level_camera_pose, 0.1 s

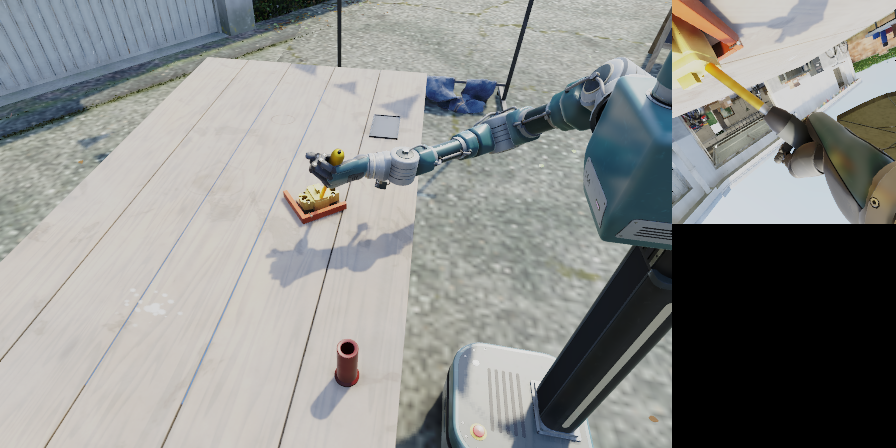R -66 583 853, -82 -32 47, -56 32 -76, 0, tips 10 51 119, 20 37 118, 6 39 72, -10 40 71, -23 38 68. Base. Camera 1538, 0 69 73, 100 1 0
R483646463418468547444532424000t500500500i500500500m500500500r500500500l500500500 B500500500

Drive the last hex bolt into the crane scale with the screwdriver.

R484647462419463546443533425000t509522489i502489492m500500496r500500496l502501491
